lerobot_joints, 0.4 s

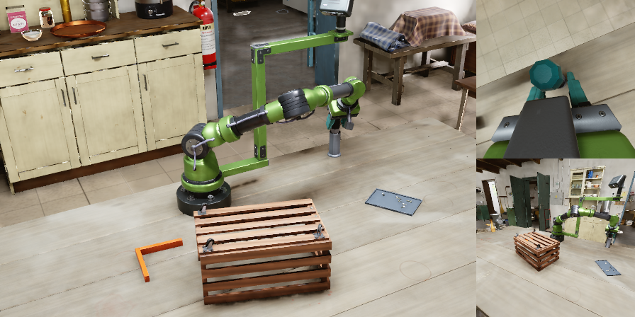R joints -47 63 71 79 -45 68 -82, -71 531 125, -58 12 -81, 21 98 -1, 44. Camera 1514 -548 981, -81 36 -46, 42 90 -4
{"j1.pos": -46.6, "j2.pos": 63.0, "j3.pos": 70.7, "j4.pos": 78.7, "j5.pos": -45.4, "j6.pos": 68.5, "j7.pos": -81.7, "grip.pos": 47}

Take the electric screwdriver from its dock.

{"j1.pos": -46.0, "j2.pos": 63.6, "j3.pos": 71.1, "j4.pos": 78.8, "j5.pos": -45.0, "j6.pos": 68.0, "j7.pos": -82.2, "grip.pos": 4}
